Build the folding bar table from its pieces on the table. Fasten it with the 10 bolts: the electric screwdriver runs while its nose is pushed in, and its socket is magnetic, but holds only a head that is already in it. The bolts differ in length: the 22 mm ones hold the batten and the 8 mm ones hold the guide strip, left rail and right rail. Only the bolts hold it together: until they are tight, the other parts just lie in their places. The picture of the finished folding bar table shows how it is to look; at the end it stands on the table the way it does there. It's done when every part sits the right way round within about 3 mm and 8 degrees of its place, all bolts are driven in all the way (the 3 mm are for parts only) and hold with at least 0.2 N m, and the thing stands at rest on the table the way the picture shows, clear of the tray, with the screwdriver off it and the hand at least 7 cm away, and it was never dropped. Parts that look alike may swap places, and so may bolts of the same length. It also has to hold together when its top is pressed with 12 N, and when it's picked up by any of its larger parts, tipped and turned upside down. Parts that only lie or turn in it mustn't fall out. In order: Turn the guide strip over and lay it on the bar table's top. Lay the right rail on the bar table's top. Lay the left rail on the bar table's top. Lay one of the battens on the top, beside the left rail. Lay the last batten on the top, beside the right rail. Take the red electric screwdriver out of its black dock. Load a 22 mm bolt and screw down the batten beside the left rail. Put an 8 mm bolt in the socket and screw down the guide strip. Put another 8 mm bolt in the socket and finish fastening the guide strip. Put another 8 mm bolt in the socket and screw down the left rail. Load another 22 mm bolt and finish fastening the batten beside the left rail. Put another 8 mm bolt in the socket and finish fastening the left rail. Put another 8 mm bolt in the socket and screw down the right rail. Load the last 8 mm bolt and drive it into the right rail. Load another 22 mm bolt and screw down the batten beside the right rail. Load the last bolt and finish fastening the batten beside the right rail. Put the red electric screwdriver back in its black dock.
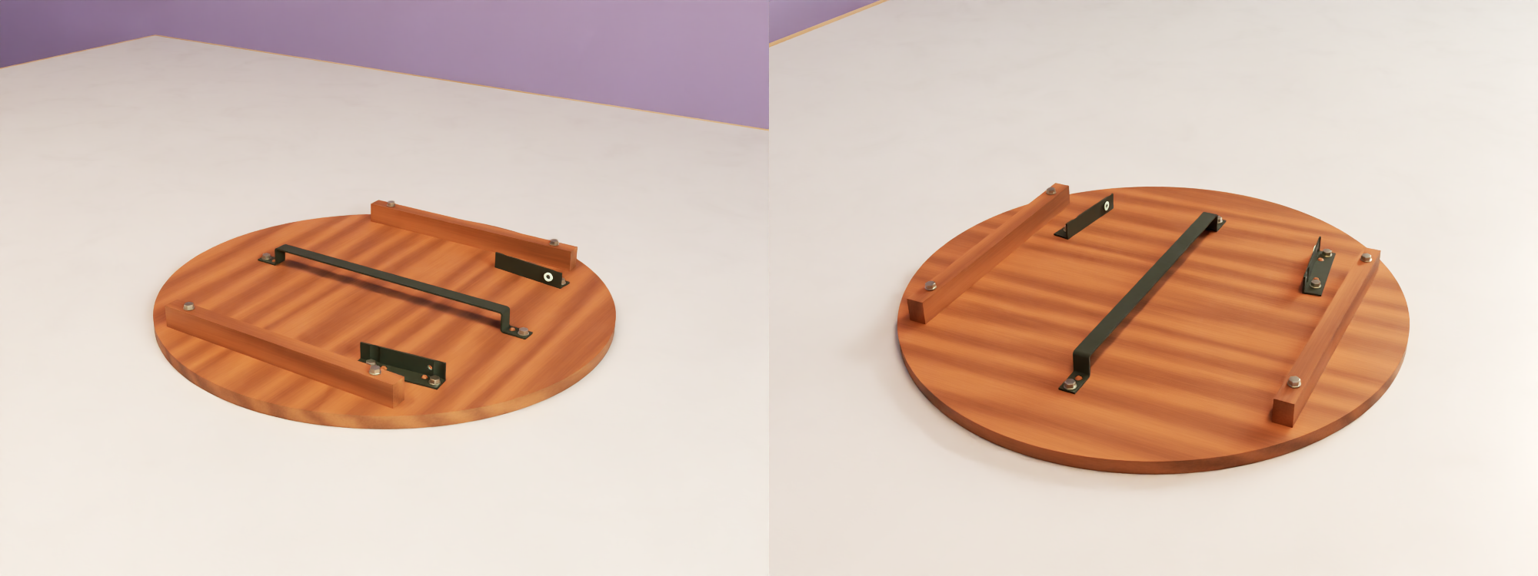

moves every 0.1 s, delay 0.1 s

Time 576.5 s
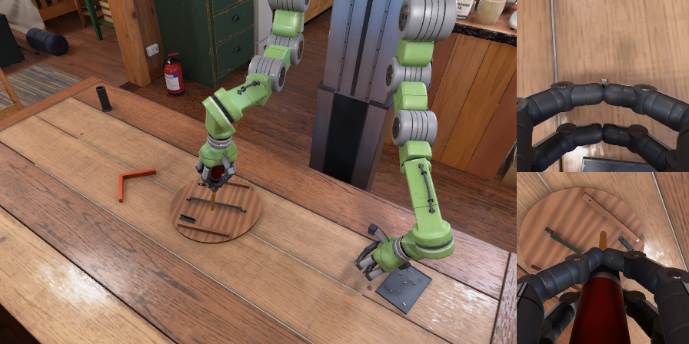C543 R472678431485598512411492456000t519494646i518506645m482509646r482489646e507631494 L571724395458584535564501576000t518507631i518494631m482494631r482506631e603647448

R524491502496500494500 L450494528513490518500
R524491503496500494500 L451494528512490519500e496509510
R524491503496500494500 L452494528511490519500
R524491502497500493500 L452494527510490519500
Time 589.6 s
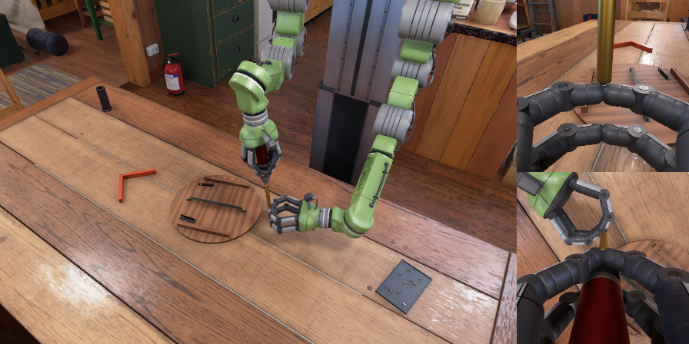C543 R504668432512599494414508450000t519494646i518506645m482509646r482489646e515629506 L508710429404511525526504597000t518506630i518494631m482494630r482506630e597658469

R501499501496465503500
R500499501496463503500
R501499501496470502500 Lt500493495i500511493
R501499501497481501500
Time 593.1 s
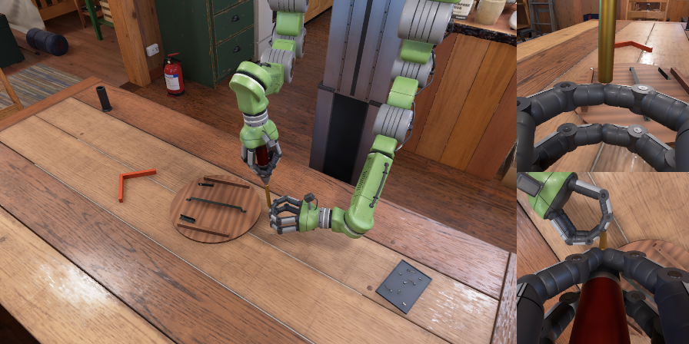C543 R504669432512599495411509456000t519494646i518506645m482509646r482489646e515631505 L508711429404511525526504597000t518505630i518495630m482494630r482506630e597658469

L501506500
L501507501
L501505501i500504498m500505498r500495498
L501503501
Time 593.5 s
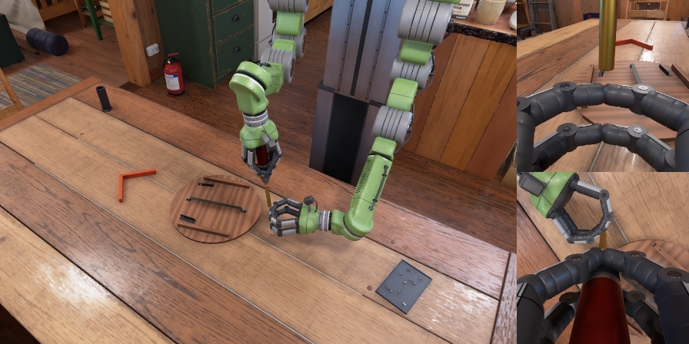C543 R504669432512599495411509456000t519494646i518506645m482509646r482489646e515631505 L508713428404511525526504597000t518505630i518495630m482494630r482506630e597659467

hold
Lm500505497r500495497
hold
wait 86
R500496501 L500497501
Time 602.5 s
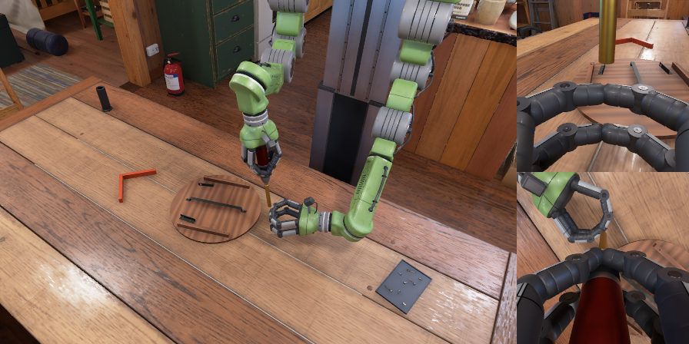C543 R504669432512599495411509456000t519494646i518506645m482509646r482489646e515631505 L508714428404511525526504597000t518505630i518495630m482494631r482506631e596659467

R500493501 L501493500
R500489502 L502488499500500499500
R498487503499500501500 L505485496501501496500
R494484504499500502500 L509482489503501493500
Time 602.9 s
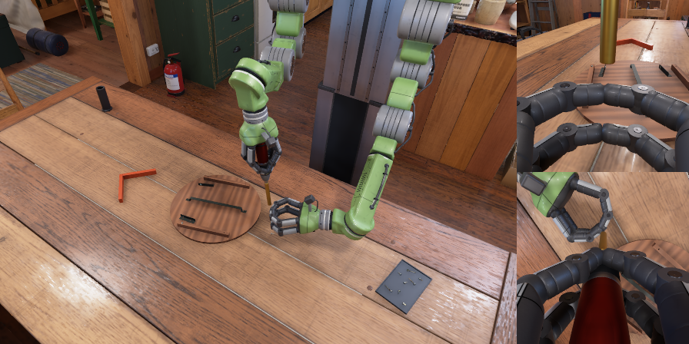C543 R504665432512599494411508456000t519494646i518506645m482509646r482489646e514628505 L509710427404514526526502596000t518505630i518495630m482494631r482506631e598657469

R489482505498500502500 L514481481505501489500
R483481507497500503500 L519482473507500484500
R477483510496500505500 L523483467508499479500
R472483512495501507500 L526485463508497476500
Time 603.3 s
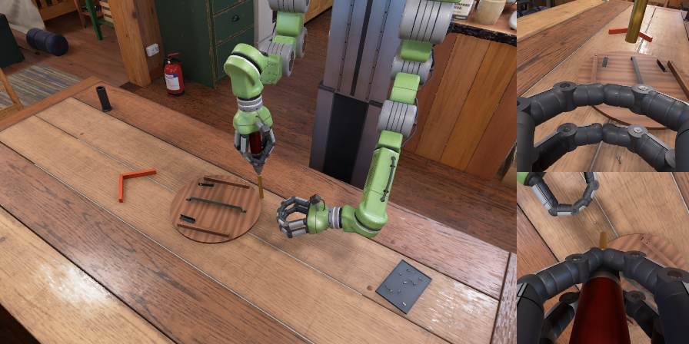C543 R498659433508599491410504456000t519494646i518506645m482509646r482489646e514626507 L515704419408528528526490596000t518505630i518495630m482494631r482506631e598653467

R468484514494501507500e495508509 L528485460508495474500
R466485514494501507500 L529485460507491473500e497475479
R466485513494501508500 L529485460506488472500
R467484513494501508500 L529486460505485473500
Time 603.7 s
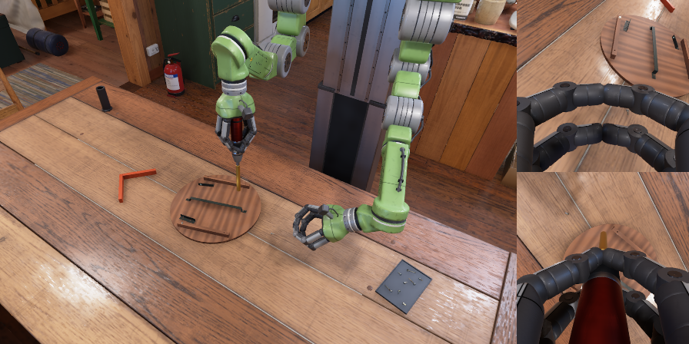C543 R483652439497598481410489458000t519494646i518506645m482509646r482489646e511629511 L529698401423559523507471595000t518505630i518495630m482494631r482506631e598641458

R467486514494500508500 L529487459503481474500
R467485514493500508500 L528486461501478475500
R467484515493501508500 L527487463500476476500
R467484515494501508500e489510501 L526487464499474477500
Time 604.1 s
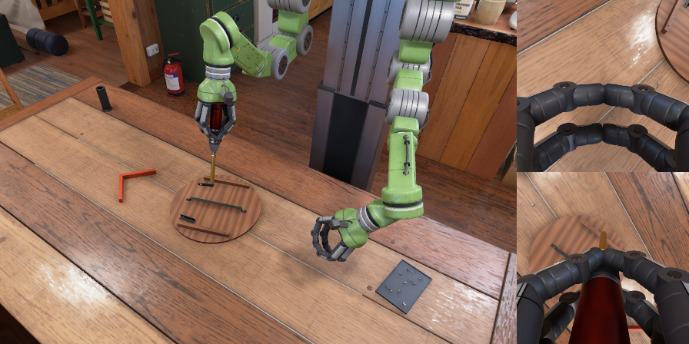C543 R468647443486595472412475460000t519494646i518506645m482509646r482489646e508632514 L541694384443582507469471591000t518505630i518495630m482494631r482506631e597634453

R467485514494501507500 L525488465497473479500
R468485513494501507500e490506503 L524489466496472482500
R470485512494501507500 L521489469495474485500
R475488511495501506500 L518491474495477487500
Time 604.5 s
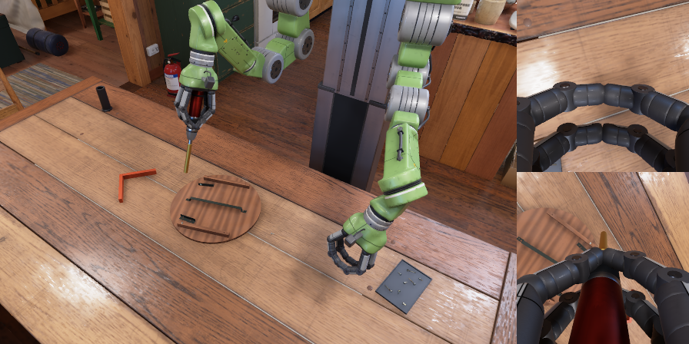C543 R456642448478591465414465463000t519494646i518506645m482509646r482489646e505635515 L550690371465593489435485575000t518505630i518495630m482494631r482506631e595632451

R481490509496500505500 L514493481495482490500
R488493507498500504500 L510495487496487493500
R493496504 L506497493497492496500
R498497502499501501500
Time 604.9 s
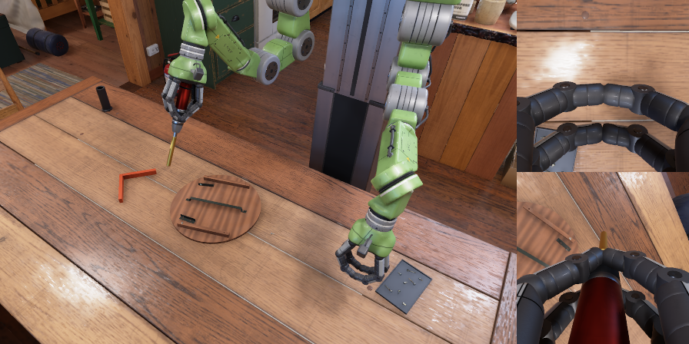C543 R448639450472588461416458465000t519494646i518506645m482509646r482489646e502636516 L555688363481596477418498558000t518505630i518495630m482494631r482506631e593630449

hold
R501498502
hold
hold
hold
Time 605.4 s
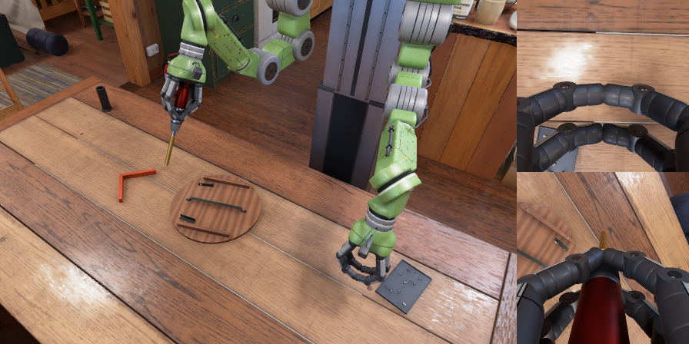C543 R448638451472587461416457466000t519494646i518506645m482509646r482489646e502636516 L556688362482595476418499557000t518505630i518495630m482494631r482506631e593630449

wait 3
L500500503500501500500t500498499i500503499m500504498r500496498
L498502506500502499500t500501499i500500499m500501498r500499498
L495506512500504499500t500504500i500496500m500497499r500503499e498510505
L491510519501507498500t500505500i500494500m500496500r500504500
